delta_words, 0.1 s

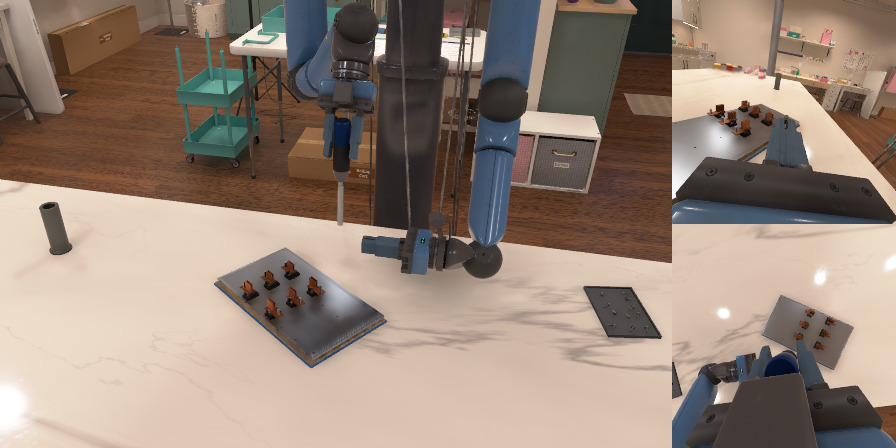R 8 440 971, -12 87 -48, -97 0 23, 36. L 64 656 1001, -97 0 23, 23 0 97, 3. Camera 747, 0 52 85, 100 0 0

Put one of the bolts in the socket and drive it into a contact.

R up 1 close 35 L right 0 open 3
